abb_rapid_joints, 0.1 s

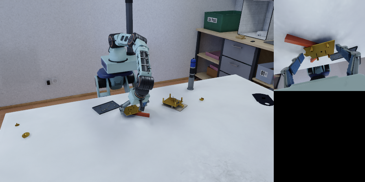R joints -7 76 -31 45 20 98 159, 549 -70 23, -57 -6 -82, 10 -99 0, 126. Torso joints 299. Base. Camera 1588 -421 663, -85 31 -43, 35 94 -1
MoveAbsJ [-6.8,75.9,-31.0,45.0,20.2,97.8,159.2], vmax, fine, tool0;
g_MoveTo 125.6;
Set_torso [299.0];
Set_base [0.0,0.0,0.0];

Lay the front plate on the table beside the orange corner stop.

MoveAbsJ [-7.0,75.7,-31.0,45.7,20.2,97.4,159.1], vmax, fine, tool0;
Set_base [0.0,-0.2,0.0];
